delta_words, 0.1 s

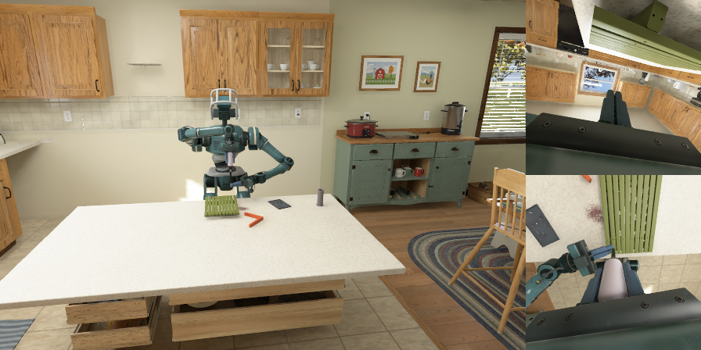R -210 519 2054, 0 100 -1, -95 0 -32, 33. L -201 684 2057, -91 12 -39, 40 1 -92, 2. Base. Camera 1568, 0 29 96, 100 0 0

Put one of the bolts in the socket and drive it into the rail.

R down 6 tipaway 0 close 32 L right 0 close 1
